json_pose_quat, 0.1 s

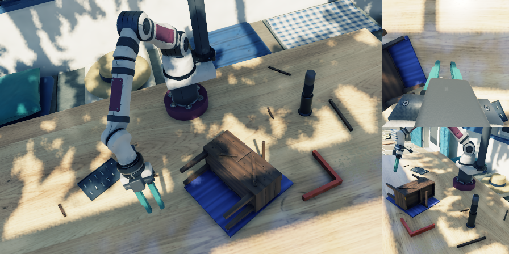R 467 -187 110, 30 13 -95, -5 -99 -15, 26. Camera 971 -83 947, -67 5 -74, 24 96 -14
{"arm": {"position": [0.467, -0.187, 0.110], "rotation": [0.071, -0.986, 0.035, -0.148], "gripper": 0.026}}

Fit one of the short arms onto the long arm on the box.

{"arm": {"position": [0.455, -0.239, 0.101], "rotation": [0.067, -0.982, 0.015, -0.177]}}
